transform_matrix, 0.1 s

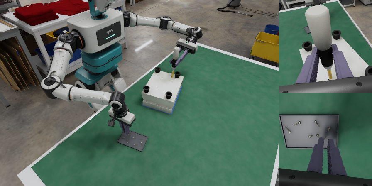R 527 -312 49, 3 11 -99, -99 -11 -4, 10. L 528 160 244, -9 -88 -46, -100 10 0, 29. Base. Camera 916 -694 840, -45 58 -68, 79 61 0
right matrix: 0.116 -0.993 0.032 0.527 -0.988 -0.112 0.109 -0.312 -0.105 -0.044 -0.994 0.049; gripper: 0.010
left matrix: -0.043 -0.995 -0.087 0.528 -0.459 0.097 -0.883 0.160 0.887 0.002 -0.461 0.244; gripper: 0.029
base: 0.000 0.000 0.000

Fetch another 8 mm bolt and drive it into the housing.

right matrix: -0.034 -0.999 0.009 0.527 -0.999 0.034 0.036 -0.319 -0.036 -0.007 -0.999 0.051
left matrix: -0.043 -0.995 -0.087 0.528 -0.458 0.097 -0.884 0.160 0.888 0.001 -0.460 0.245; gripper: 0.000
